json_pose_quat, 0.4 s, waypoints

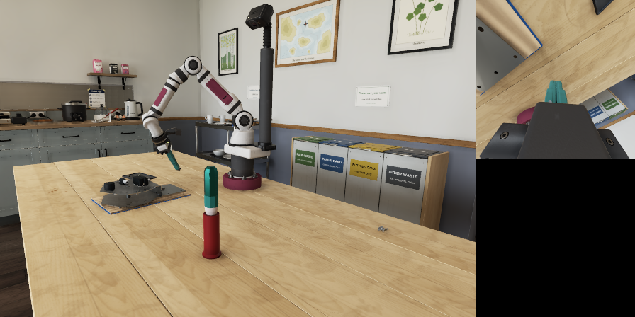R 223 -194 80, -49 -9 -86, -48 -80 36, 0. Camera 809 1027 377, -60 -78 -19, -80 61 1
{"arm": {"position": [0.223, -0.194, 0.080], "rotation": [0.124, 0.920, -0.292, -0.230], "gripper": 0.000}}

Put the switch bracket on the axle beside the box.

{"arm": {"position": [0.282, -0.119, 0.098], "rotation": [0.204, 0.880, -0.421, -0.087], "gripper": 0.003}}
